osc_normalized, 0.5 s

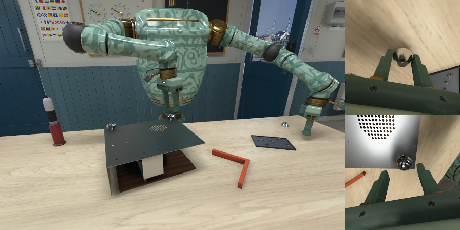R 355 -60 163, -2 9 -100, -89 -45 -2, 52. L 442 537 36, 3 -6 -100, 57 -82 7, 35. Base. Camera 974 -166 364, -92 16 -35, 18 98 -1

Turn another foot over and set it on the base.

[0.082, 0.043, 0.144, 0.386, 0.260, -0.271, 0.06, 0.013, -0.639, 0.150, -0.447, -0.163, 0.212, 0.40, 0.000, 0.000, 0.000]
